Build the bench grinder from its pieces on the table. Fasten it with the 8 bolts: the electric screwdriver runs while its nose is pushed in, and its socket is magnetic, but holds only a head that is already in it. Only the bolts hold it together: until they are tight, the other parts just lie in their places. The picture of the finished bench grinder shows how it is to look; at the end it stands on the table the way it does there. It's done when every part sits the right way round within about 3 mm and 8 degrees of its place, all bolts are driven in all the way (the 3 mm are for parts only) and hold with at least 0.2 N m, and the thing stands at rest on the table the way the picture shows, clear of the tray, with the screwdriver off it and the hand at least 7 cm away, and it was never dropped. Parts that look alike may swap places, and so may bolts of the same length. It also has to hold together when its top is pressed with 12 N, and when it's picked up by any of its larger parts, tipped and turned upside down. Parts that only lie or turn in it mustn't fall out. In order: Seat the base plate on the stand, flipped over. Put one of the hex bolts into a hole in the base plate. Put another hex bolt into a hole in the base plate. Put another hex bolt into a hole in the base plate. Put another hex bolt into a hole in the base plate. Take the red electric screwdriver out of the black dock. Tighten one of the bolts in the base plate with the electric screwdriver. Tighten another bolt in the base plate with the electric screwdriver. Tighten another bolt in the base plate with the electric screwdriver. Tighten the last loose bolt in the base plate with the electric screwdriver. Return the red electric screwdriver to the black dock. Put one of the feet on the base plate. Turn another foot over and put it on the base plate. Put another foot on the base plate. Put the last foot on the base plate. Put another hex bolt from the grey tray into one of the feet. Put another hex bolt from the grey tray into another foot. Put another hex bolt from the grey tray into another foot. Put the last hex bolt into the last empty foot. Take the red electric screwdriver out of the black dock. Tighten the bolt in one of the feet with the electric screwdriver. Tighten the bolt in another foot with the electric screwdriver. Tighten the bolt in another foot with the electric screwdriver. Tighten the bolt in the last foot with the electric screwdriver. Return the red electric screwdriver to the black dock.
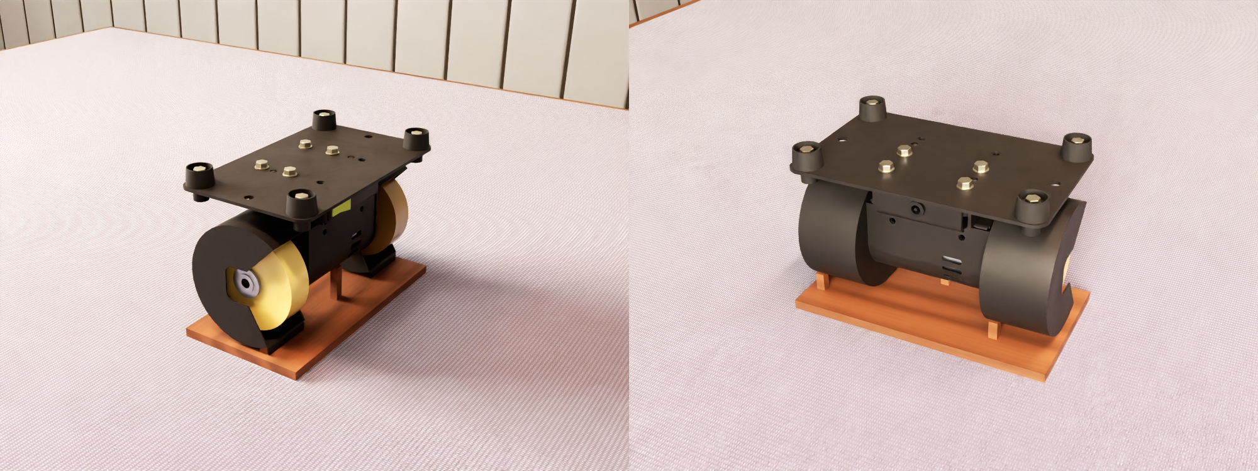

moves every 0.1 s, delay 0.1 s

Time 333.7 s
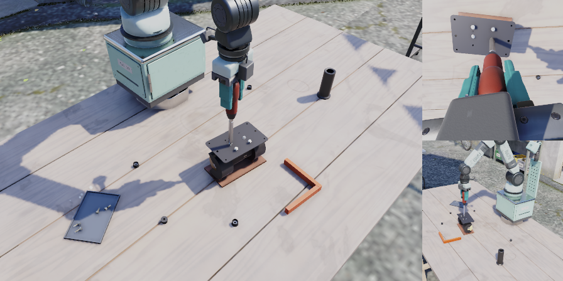C545 R510640423501600500439500420034e474527473

hold
R500501500
hold
R500502500
R500503500
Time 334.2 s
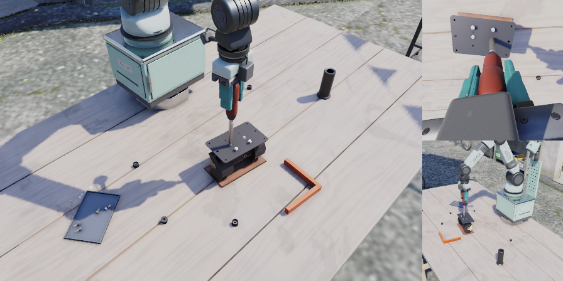C545 R510640423501600500439500420034e474527473

hold
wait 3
R500503500
hold
hold
hold
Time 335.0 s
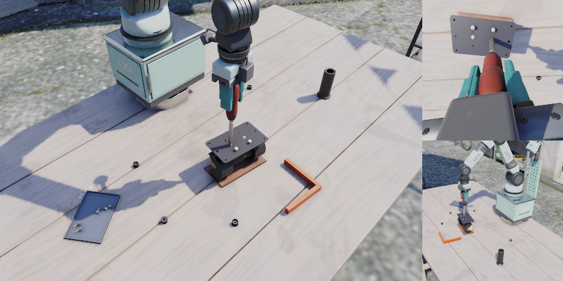C545 R510641423501600500439500420034e475527472

hold
R500502500
hold
hold
R500502500
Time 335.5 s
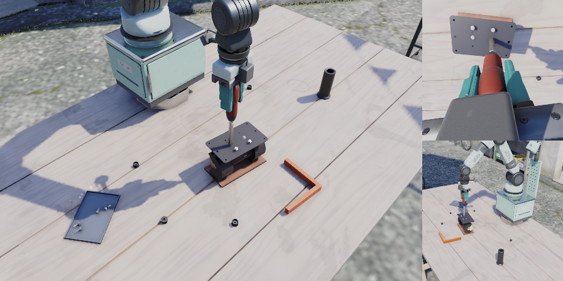C545 R510641423500600500439500420034e475527472

hold
hold
R500503500
hold
hold
hold
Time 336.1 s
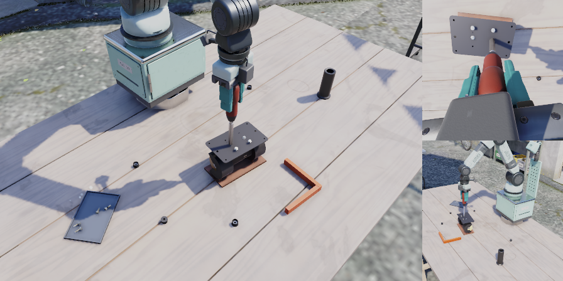C545 R510641423500600500439500420034e475527472

hold
hold
hold
hold
hold
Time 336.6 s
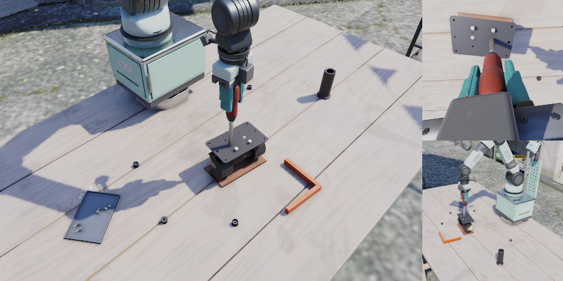C545 R510641423500600500439500420034e475527472

hold
R500503500
hold
hold
hold
